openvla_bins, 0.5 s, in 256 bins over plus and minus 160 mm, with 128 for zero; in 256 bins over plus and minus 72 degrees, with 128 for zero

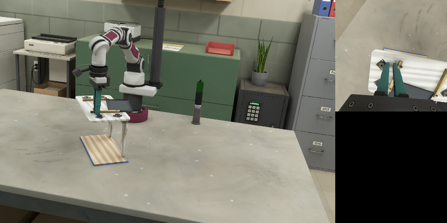R -267 -2 1382, -10 94 32, -48 -33 81, 9. Camera 669, 9 -94 -32

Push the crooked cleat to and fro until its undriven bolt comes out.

129 116 124 128 129 128 31
